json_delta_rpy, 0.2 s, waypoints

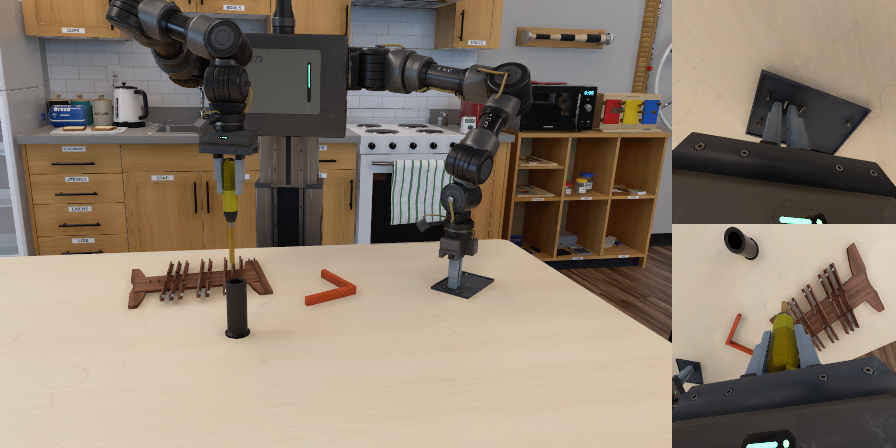R 540 -56 256, 0 0 -100, -17 -98 0, 29. L 419 445 16, 0 0 -100, -87 50 0, 8. Base. Camera 1677 187 503, -96 -2 -27, -3 100 2

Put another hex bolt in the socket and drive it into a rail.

{"right": {"position": {"x": -0.3, "y": 0.0, "z": 1.0}, "grip": 0.00}, "left": {"position": {"x": 0.2, "y": -0.3, "z": -0.4}, "rotation": {"roll": 0.0, "pitch": -0.1, "yaw": 0.0}, "grip": 0.08}, "base": {"forward": -0.2, "left": 0.0, "turn_left": 0.0}}
